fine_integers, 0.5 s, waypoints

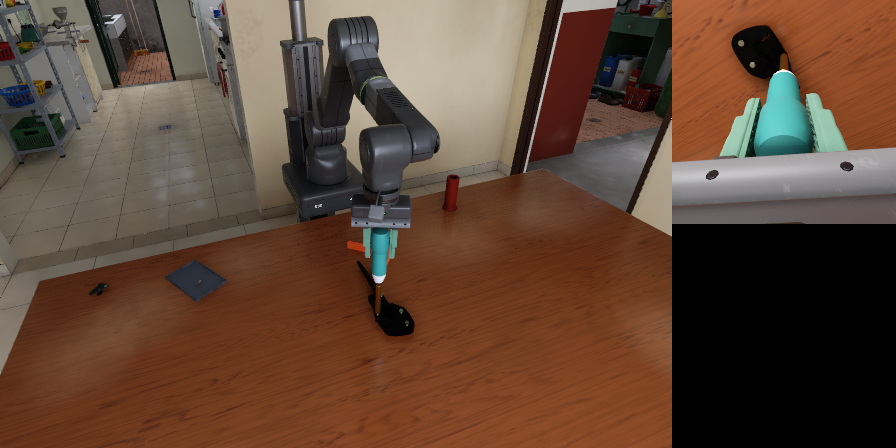R 707 -93 204, -2 0 -100, -43 -90 1, 37. Base. Camera 1305 -374 703, -80 25 -55, 33 94 -4
70702,-9332,20447,30585,-6929,-239,3742,0,0,0

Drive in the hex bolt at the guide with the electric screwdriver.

70224,-9518,20139,30605,-6921,-71,143,4,-3,3
